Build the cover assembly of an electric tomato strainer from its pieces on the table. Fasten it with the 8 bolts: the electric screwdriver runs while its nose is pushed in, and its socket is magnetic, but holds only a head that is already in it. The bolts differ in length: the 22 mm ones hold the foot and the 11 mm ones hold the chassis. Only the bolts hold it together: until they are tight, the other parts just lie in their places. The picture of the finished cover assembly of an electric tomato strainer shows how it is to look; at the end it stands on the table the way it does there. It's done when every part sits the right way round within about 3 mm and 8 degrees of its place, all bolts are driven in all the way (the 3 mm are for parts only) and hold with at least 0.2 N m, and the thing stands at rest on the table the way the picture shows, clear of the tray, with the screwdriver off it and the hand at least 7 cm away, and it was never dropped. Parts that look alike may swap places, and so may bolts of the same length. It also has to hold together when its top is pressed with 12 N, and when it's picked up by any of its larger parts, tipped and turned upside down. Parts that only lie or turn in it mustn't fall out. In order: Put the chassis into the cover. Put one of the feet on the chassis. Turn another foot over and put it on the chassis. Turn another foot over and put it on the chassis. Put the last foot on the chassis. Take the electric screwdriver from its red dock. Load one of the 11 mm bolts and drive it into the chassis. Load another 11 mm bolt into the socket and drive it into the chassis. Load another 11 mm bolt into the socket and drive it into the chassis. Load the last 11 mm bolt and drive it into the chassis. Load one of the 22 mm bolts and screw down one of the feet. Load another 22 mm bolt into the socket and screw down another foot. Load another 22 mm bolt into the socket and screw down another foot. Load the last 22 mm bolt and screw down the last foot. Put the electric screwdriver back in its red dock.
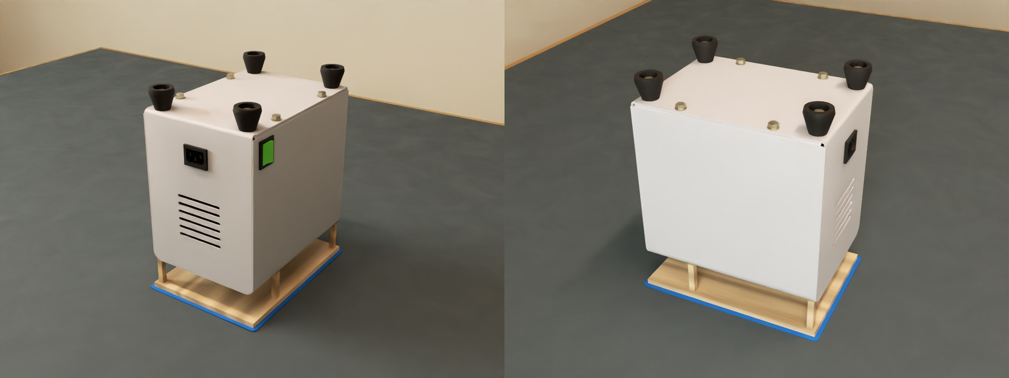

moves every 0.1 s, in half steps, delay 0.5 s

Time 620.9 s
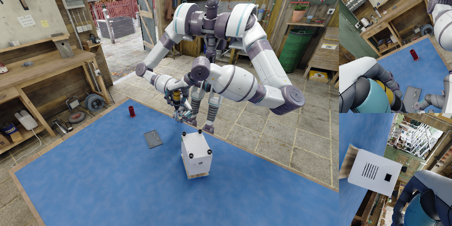C540 R503663426433519428571488431000t525550633i528566635m509555584e441643564 L504631427498600499594502465027t522468653i534422654m509419654e633617402

R501516498
hold
hold
hold
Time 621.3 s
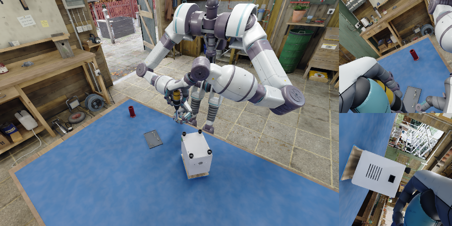C540 R503667426433519428571488431000t524551632i528565634m509555583e442645565 L504631427498600499594502465027t522468653i534422654m509419654e633617402

hold
hold
hold
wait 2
Lt503470490
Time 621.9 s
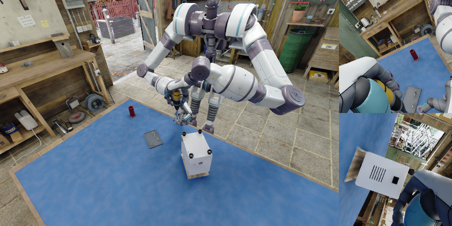C540 R503669425433519428571488431000t524551633i528565634m509555581e443645566 L504631427498600499594502465027t522468653i534422654m509419654e633617402

Rm500500501
hold
hold
hold
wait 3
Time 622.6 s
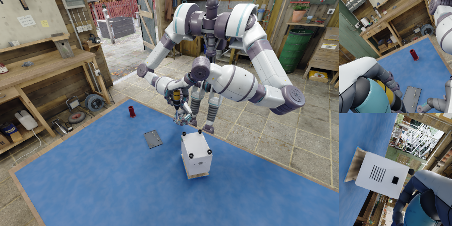C540 R503669425433519428571488431000t524551633i528565634m509555582e443645566 L504631427498600499594502465027t523468653i534422654m509419654e633617402

hold
hold
hold
Lt502470490
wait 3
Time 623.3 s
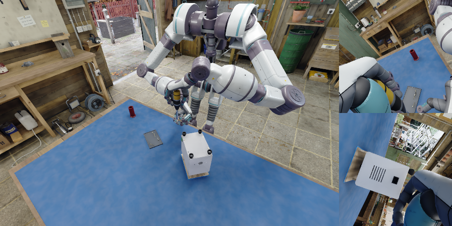C540 R503669425433519428571488431000t524551633i528565634m509555582e443645566 L504631427498600499594502465027t523468653i534422654m509419654e633617402

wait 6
Lm499516494
hold
hold
hold
hold
hold
Lt501471491
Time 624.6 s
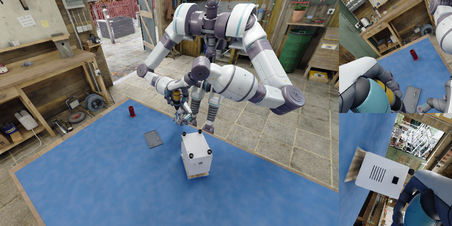C540 R503669425433519428571488431000t524551633i528565634m509555582e443645566 L504631427498600499594502465027t523468653i534422655m509419654e633617402

hold
hold
Lt502471491
hold
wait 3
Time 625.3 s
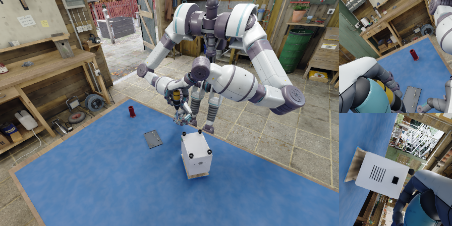C540 R503669425433519428571488431000t524551633i528565634m509555582e443645566 L504631427498600499594502465027t522468653i534422655m509419655e633617402

hold
hold
hold
hold
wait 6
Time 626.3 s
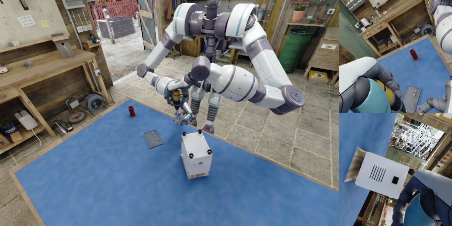C540 R503669425433519428571488431000t524551633i528565634m509555582e443645566 L504631427498600499594502465027t522468653i534422655m509418655e633617402

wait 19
Lt503471491
hold
hold
hold
hold
R501500503 L500496500
R508508513501502496500t500500499i500501500m500500502 L501482498
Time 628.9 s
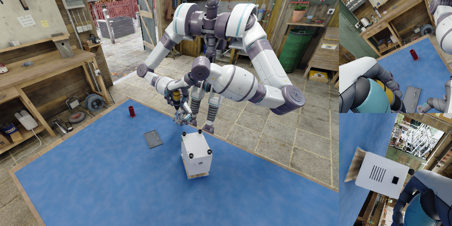C540 R503669425433519428571488431000t524551633i528565634m509555582e443645566 L504631427498600499594502465027t522468653i534422655m509419655e633617402

R510516522501506490500t500496500i499505501m500498505 L502464494500498500500
R493518517504512480500t500494500i499507501m500500504e511510512 L505450485500496500500t502471491
R472518504505518472500t500494501i499506501m500497506 L508444475500496500500
R459518496506520468500m500499505 L509444459500494500500
R458520493506520466500 L510450447501492498500
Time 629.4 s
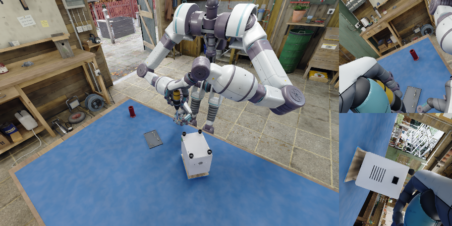C540 R503669425433519428571488431000t524551633i528565634m509555582e443645566 L504631427498600499594502465027t522468653i534422655m509419655e633617402

R457516491506520468500m500501502 L514458435500492500500
R459518491506520468500m500501502e501500498 L516468429500494500500
R459520491506520468500m500501502 L516478423500494500500m499517493
R454518492506520468500m500501502 L513484418500494500500
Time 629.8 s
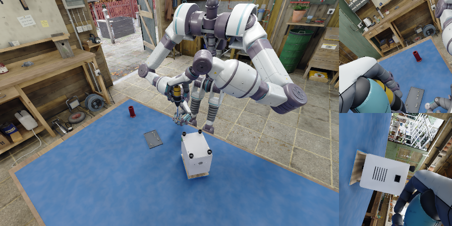C540 R501673429431530434563480425000t524546633i527571635m509554587e445647568 L505621424498600499594502467027t522468653i534422655m509419655e632613400

R454522494506520466500 L513496418501492498500
R452522493506520466500 L512500422501492498500
R452520493506518468500 L511502426500494500500
R452518493506520468500 L510506428498494499500
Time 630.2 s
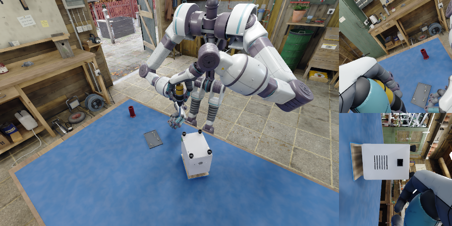C540 R491679427433552448542469415000t524544633i527572635m509553592e446648569 L508612409498600500596502472027t522468653i534422655m509419655e635606397

R452518493506520468500 L512514428498492499500
R452520493506520468500e489490496 L511524432498492499500
R452522493506520468500 L510540440500494500500
R450520491506520466500 L509552452500494500500
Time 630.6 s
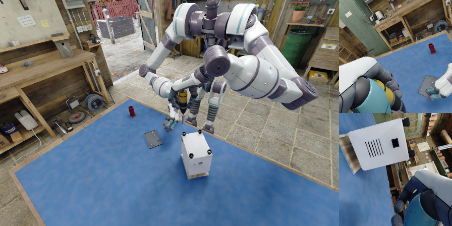C540 R481684426441570460521465409000t524544633i527572635m509554593e446648570 L511612392499600501597501477027t522468653i534422655m509419654e637604397

R452522493508518467500 L508556467
R454518494506518468500 L508550482
R454520494506520468500 L504540493498498499500
R454522494506520468500 L502528501
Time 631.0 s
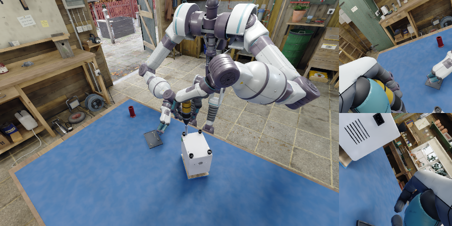C540 R471689425455584471499467406000t524544633i527572635m509554593e444647569 L513616377499600500598501482027t522468653i534422655m509419654e638605397

R454524494506520468500 L499512502
R458530495505518472500
R476538495503510482500
R497540497500504492500
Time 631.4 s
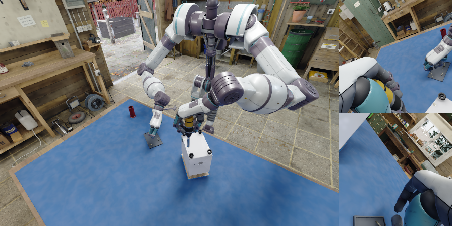C540 R461694424473594480478474406000t524544633i527572635m509554593e443645568 L515628370499600501599501485027t522468653i534422655m509419654e640608400

R505526497
hold
hold
hold
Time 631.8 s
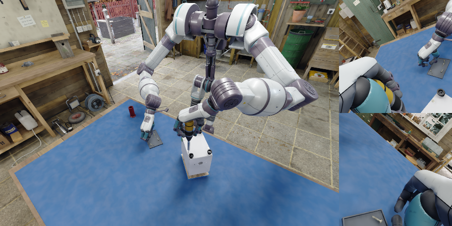C540 R454700423491599486462484409000t524544633i527572635m509554593e442645567 L515631370499600500599501485027t522468653i534422655m509419654e641609400

hold
hold
Lt501471491
hold
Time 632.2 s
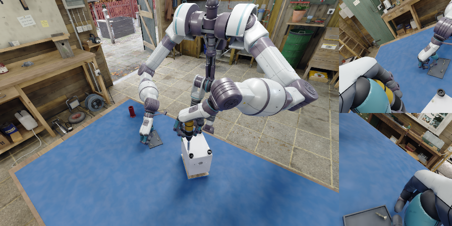C540 R454705422494599486460485410000t524544633i527572635m509554593e444646567 L515631370499600500599501485027t522468653i534422655m509419654e641609400

hold
Lt502471491
hold
hold
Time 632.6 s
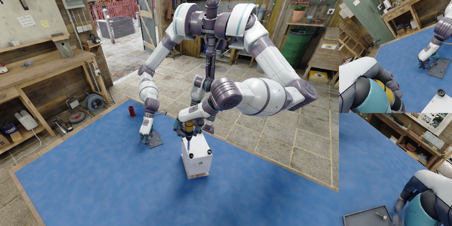C540 R453705422494599487460485410000t524544633i527572635m509554593e444646567 L515631370499600500599501485027t522468653i534422655m509419654e641609400

hold
hold
hold
hold
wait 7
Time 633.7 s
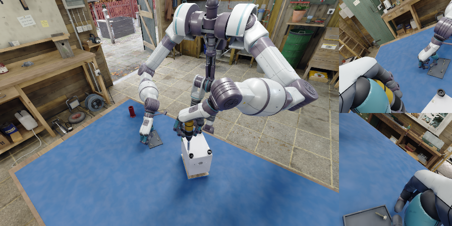C540 R453705422494599487460485410000t524544633i527572635m509554593e444647567 L515631370499600500599501485027t522468653i534422655m509419655e641609400

hold
hold
hold
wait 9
Lt503471491
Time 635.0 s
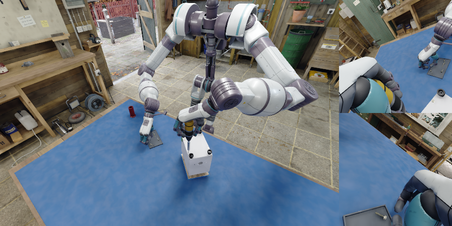C540 R453705422494599487460485410000t524544633i527572635m509554593e444647567 L515631370499600500599501485027t522468653i534422655m509419655e641609400

hold
hold
hold
hold
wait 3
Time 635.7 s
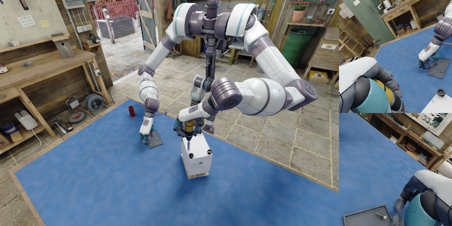C540 R453705422494599487460485410000t524544633i527572635m509554593e444647567 L515631370499600500599501485027t522468653i534422655m509419654e641609400

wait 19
Lt502471491
hold
hold
L497500501
L497504503
L497506503
L499504502
L500504500
hold
L500504500
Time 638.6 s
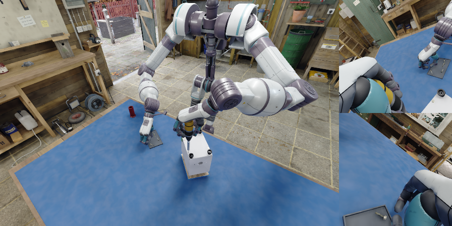C540 R453705422494599487460485410000t524544633i527572635m509554593e444646567 L514631370499600500599501485027t522468653i534422655m509419654e641609400

L502504501
L501504503
L501502503
hold
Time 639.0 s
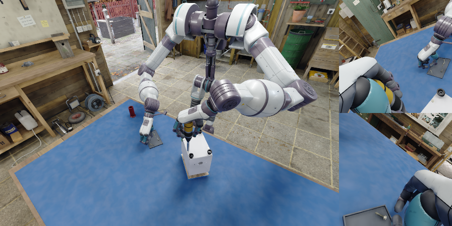C540 R453705422494599486460485410000t524544633i527572635m509554593e444646567 L514633370499600500599501485027t522468653i534422655m509419654e641610400

L502502501
hold
L500498500
hold
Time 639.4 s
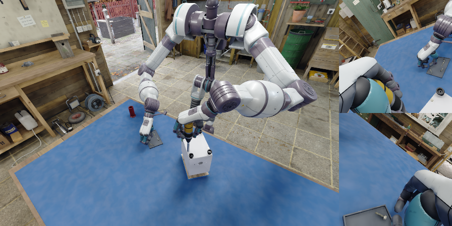C540 R453705422494599487460485410000t524544633i527572635m509554593e444646567 L514634371499600500599501485027t522468653i534422655m509419654e641610401

Li497514495
hold
hold
hold
Lt502470491
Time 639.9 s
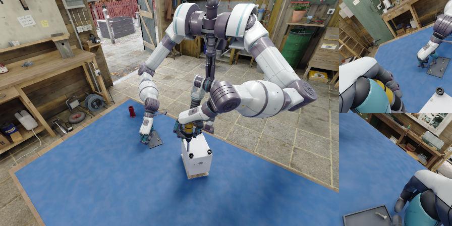C540 R453705422494599487460485410000t524544633i527572635m509554593e444646567 L514634371499600500599501485027t522468653i534422655m509419654e641610401

Lm500517492
hold
hold
Lt502469490m499517493
Lt502468490
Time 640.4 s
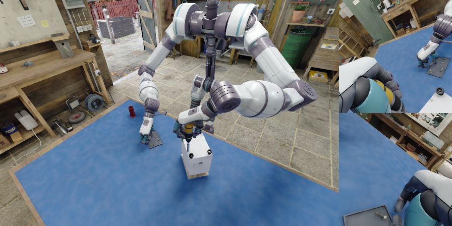C540 R453705422494599487460485410000t524544633i527572635m509554593e444647567 L514634371499600500599501485027t522468653i533422654m509419654e641610401

hold
hold
hold
Lt503468490
hold
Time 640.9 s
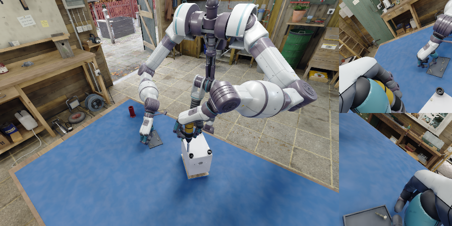C540 R453705422494599486460485410000t524544633i527572635m509554593e444647567 L514634371499600500599501485027t522468653i533423654m510419654e641610401

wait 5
L500502500
L499506502
L499508502
L500510500
hold
L500506500t502467489
L500506500
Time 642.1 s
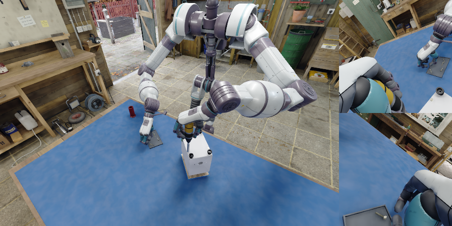C540 R453705422494599486460485410000t524544633i527572635m509554593e444646567 L514635370499600500599501485027t522468653i533423654m510419654e641610401

L500508500
Lt503467489i498514495m499518493
hold
hold
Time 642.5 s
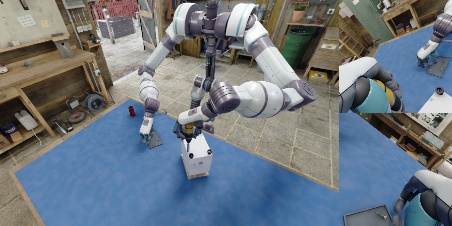C540 R454705423494599487460485410000t524544633i527572635m509554593e444647567 L514635371499600500599501485027t522468653i533423654m510419654e641610401

hold
Li497514495e498516508
hold
L500508500
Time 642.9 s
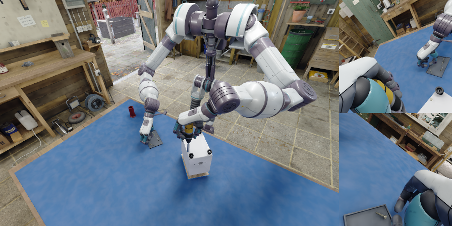C540 R454705423494599487460485410000t524544633i527572635m509554593e444647567 L514635371499600500599501485027t522468653i534423654m510419654e641611401

hold
hold
hold
L500506500
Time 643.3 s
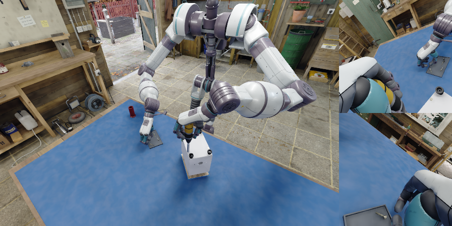C540 R454705422494599486460485410000t524544633i527572635m509554593e444647567 L514636371499600500599501485027t522468653i534423654m510419654e640612402

L500508500
hold
hold
hold
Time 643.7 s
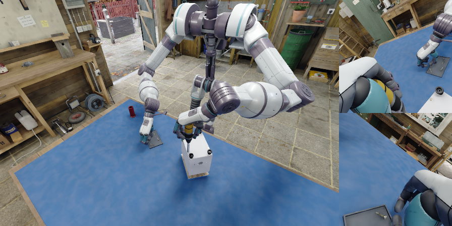C540 R454705422494599486460485410000t524544633i527572635m509554593e444646567 L514636371499600500599501485027t522468653i534423654m510419654e640612402

hold
L500508500
hold
hold
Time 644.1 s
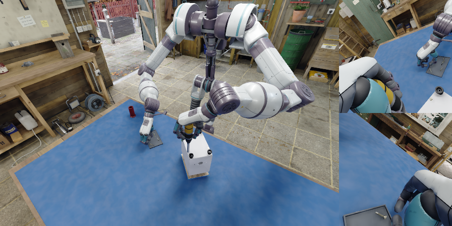C540 R454705422494599486460485410000t524544633i527572635m509554593e444646567 L514636371499600500599501485027t522468653i534423654m510419654e640612402

hold
L500508500
hold
Lt495467489m499515494
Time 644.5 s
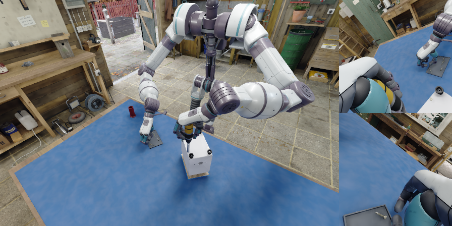C540 R454705422494599486460485410000t524544633i527572635m509554593e444646567 L514636371499600500599501485027t522468653i534423654m510419654e640613402

R503502499500502500500 Lt491467489i498516495m499513494
R510506495505510497500
R518512491508518496500 L500508500m499517493
R525516487510524495500
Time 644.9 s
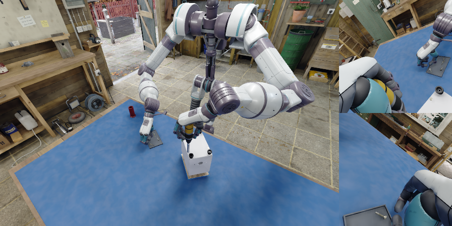C540 R454705422494599486460485410000t524544633i527572635m509554593e444646567 L514636371499600500599501486026t528468653i533422654m509421654e641613402

R527520487512524495500
R521518488509518497500 Li498514495m499518492
R513518492505512497500 L500508500
R505516497
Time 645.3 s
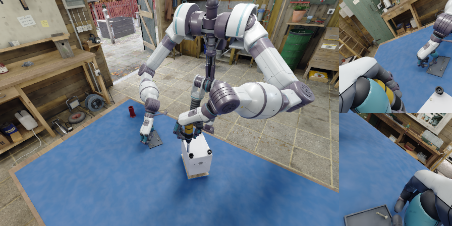C540 R455706422495599489455488411000t524544633i527572635m509554593e447649564 L514636371499600500599501485027t523468653i533422654m509419654e641613402

R500514500 L500508500500500500500t500466488i498515495m499519492
hold
hold
Rt500502500i500498500
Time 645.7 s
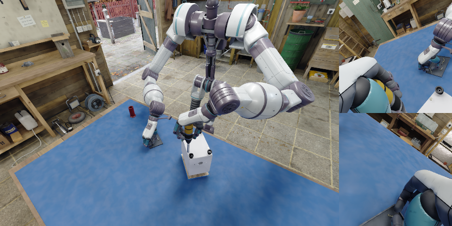C540 R459710420497600496443495418000t524544633i527572635m509554593e453653558 L514636371499600500599501485027t523468653i533422654m509419654e641613402

Rt500504500i501496500
L500510500
Rt500504501i500496501
Rt500503501i500496501 Lt502466488
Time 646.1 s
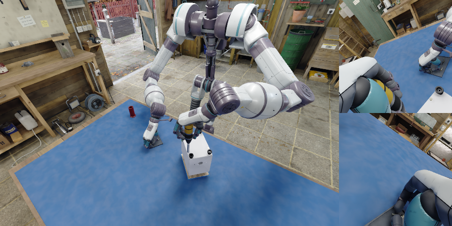C540 R460712420498600496441495419000t524544633i527572635m509554593e454654557 L514636371499600500599501485027t522468653i534423654m510419654e641613402

Rt500503501
Rt500500499i500500499 L499508497i497514495
Rt500502498i500498498m500500498
R500504500m500499496
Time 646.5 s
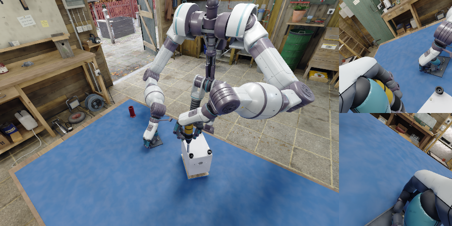C540 R460712420498600496441495419000t524548633i528568635m509554593e454654557 L514637371499600500599501485027t521468653i534423654m510419654e641613402

R498496499 Lt502465488
R498486499m500500496
R499478497m500500496
R501474498i501497499 Lt503465488
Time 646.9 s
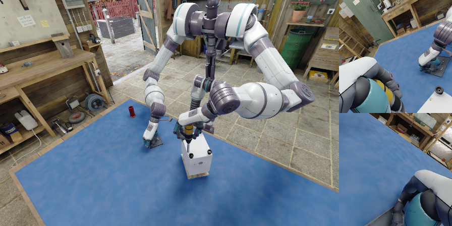C540 R460712420498600496441495419000t524549633i528567635m509554593e454654557 L514637371499600500599501485027t521468653i534423654m510419654e641613402

R500474500t501503499m500500496e487490496
R498478499i501496498m500500496
R498490499t501504498i501495497m500500496
R500498500m500500497 L500508500
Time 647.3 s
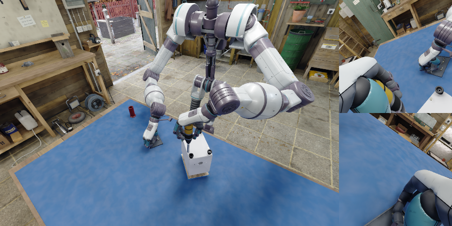C540 R460710420498600496441495419000t524549632i528567635m509554588e454654557 L514637371499600500599501485027t521468653i533423654m510419654e641613402

Rm500501497
hold
Rm500501498
Rm500501498
